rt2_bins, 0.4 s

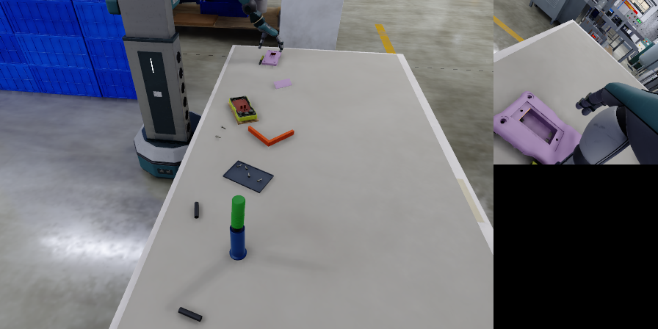R 17 -617 831, 2 0 -100, -12 -99 0, 96, tips 15 -12 123, 21 106 124, 4 106 125. Base. Camera -1762 -733 1551, 74 10 -66, 14 -99 0

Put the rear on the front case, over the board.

0 127 128 128 128 129 127 0 128 128 128 128 128 128 128 128 128 128 128 128
